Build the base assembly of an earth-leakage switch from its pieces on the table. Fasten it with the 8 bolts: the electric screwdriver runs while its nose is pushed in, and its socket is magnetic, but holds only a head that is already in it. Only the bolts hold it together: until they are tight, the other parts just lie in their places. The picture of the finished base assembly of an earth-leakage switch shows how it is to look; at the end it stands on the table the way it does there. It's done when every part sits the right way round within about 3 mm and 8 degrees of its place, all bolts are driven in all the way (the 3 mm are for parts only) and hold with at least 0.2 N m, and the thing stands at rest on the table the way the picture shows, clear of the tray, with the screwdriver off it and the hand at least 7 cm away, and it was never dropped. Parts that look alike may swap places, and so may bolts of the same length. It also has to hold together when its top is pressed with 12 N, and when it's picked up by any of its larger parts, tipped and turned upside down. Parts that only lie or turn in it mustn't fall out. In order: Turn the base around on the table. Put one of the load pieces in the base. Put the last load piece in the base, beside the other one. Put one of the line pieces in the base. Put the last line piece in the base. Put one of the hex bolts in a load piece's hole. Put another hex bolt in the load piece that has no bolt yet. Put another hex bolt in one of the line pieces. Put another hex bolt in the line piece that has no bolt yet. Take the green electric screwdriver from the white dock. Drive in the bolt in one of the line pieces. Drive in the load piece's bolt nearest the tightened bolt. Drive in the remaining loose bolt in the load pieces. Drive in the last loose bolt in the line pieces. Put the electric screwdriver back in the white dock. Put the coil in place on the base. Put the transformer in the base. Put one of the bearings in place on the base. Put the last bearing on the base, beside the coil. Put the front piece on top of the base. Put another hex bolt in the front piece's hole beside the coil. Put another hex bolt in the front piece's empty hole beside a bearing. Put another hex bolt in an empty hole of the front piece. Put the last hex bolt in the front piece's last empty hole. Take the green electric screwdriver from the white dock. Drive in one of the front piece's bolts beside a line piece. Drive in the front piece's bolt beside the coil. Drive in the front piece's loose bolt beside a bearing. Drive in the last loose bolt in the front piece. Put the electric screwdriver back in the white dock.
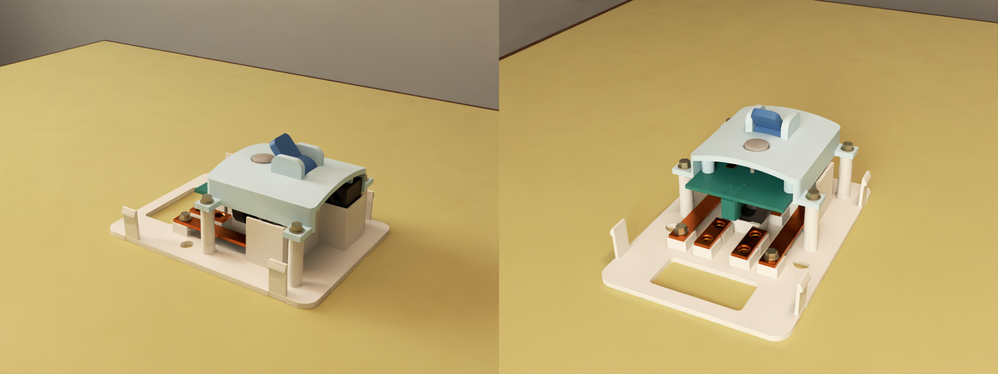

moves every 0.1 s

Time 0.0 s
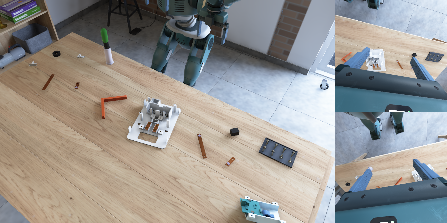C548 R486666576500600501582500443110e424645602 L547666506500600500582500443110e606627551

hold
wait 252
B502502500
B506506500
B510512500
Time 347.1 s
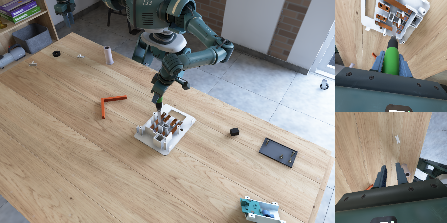C548 R370692576501600500534500594024e352658647 L488703449470594515457501410034e559670491

L499507501
hold
hold
L500499500
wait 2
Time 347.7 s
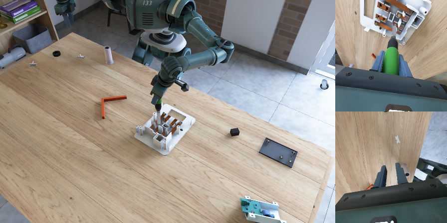C548 R370692576501600500534500594024e352658647 L488705450470594515457500410034e559671491

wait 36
L500502500
L500505500
L500509500
L500511500
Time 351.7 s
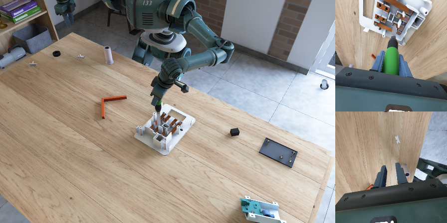C548 R370692576501600500534500594024e352658647 L488707450470594515457500410034e559671491

L500510501
L499507501
L500504500
L500503500
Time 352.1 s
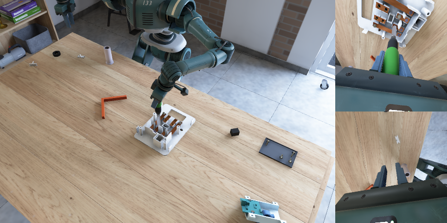C548 R370692576501600500534500594024e352658647 L488711450470594515457500410034e560672491

L500502500
L500502500
L500502500500501500500
hold
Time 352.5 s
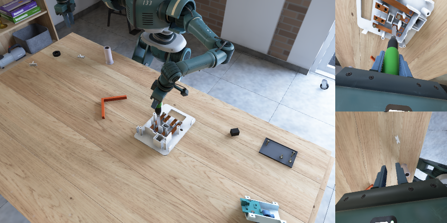C548 R370692577501600500534500594024e352658647 L488711450470594515456500410034e560672491

L500502500500500500500
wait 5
L500505500
L500507500
L500508500
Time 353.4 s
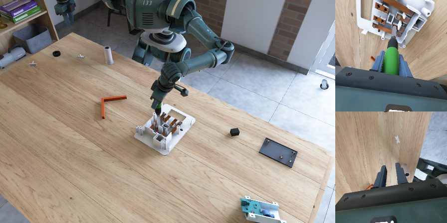C548 R370692577501600500534500594024e352658647 L488712450470594515456500410034e560673491

L500508500
L500509500
L500510500
L500511500
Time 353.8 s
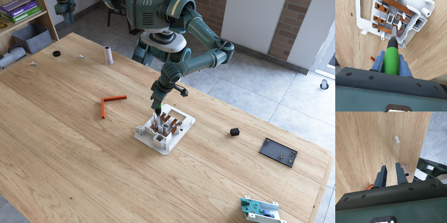C548 R370692577501600500534500594024e352657647 L488712450470594514457500410034e560673491

hold
L500511499
L500512499
hold
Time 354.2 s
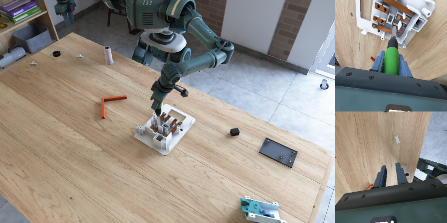C548 R370692577501600500534500594024e352658647 L488713450469594515457500410034e560673491

hold
L500511500
L500511500
L500511500
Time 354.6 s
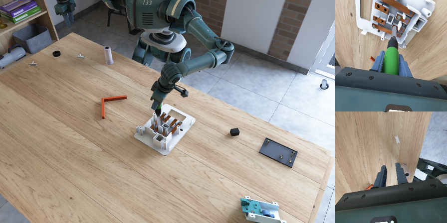C548 R370692577501600500534500594024e352658647 L488713450470594515457500410034e560673491

L500511500
L500512500
hold
hold
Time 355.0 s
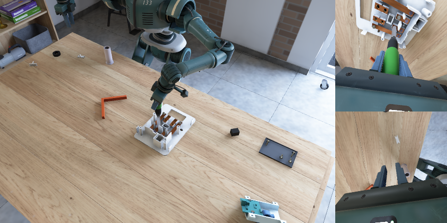C548 R370692577501600500534500594024e352658647 L488713450470594514457500410034e560673491

hold
L500512500
hold
hold
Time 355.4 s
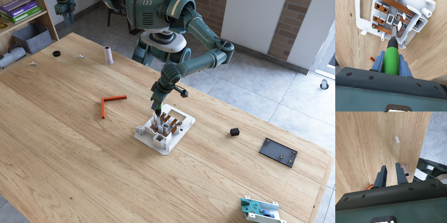C548 R370692577501600500534500594024e352658647 L488714450470594514457500410034e560673491

hold
hold
hold
hold
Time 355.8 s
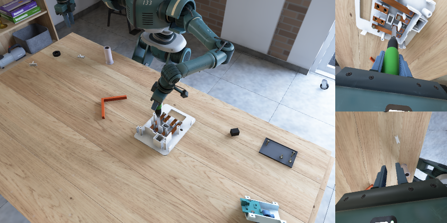C548 R370692577501600500534500594024e352658647 L488714450469594515457500410034e560673491

L500511500
hold
hold
hold
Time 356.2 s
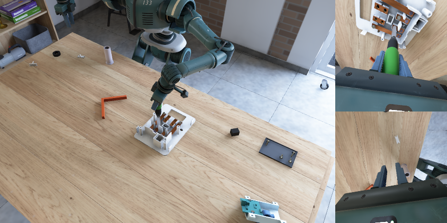C548 R370692577501600500534500594024e352658647 L488714450469594515457500410034e560673491

L500510500
L500509500
L500506500
L500503500
L500499500
L500494500
L500487501
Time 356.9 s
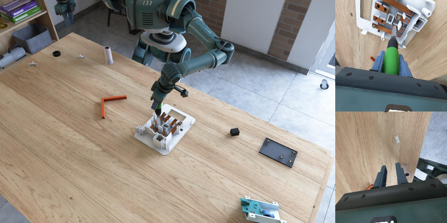C548 R370692576501600500534500594024e352658647 L488713450470594515456500410034e560673491

L501477503
L502470508
L504470514
L507474522
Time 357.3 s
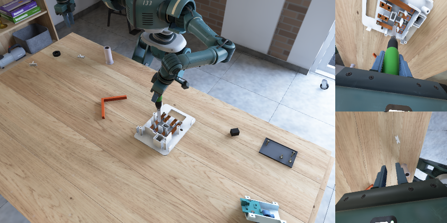C548 R370692576501600500534500594024e352658647 L489702453470594515456500410034e561670492

L510482530
L510493533
L509505530
L507512524
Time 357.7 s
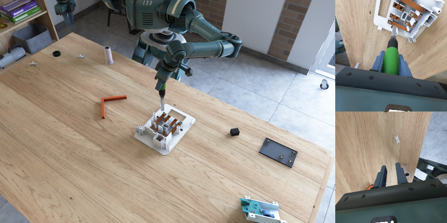C548 R370692576501600500534500594024e352658647 L492699465470594514457500410034e569669498

L505515516
L503513509
L501509503
L501505501
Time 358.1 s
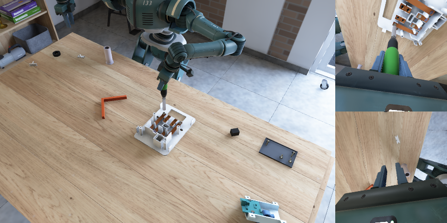C548 R370692576501600500534500594024e352658647 L494704470470594515456500410034e573669501

hold
hold
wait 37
L500500500
L499502500
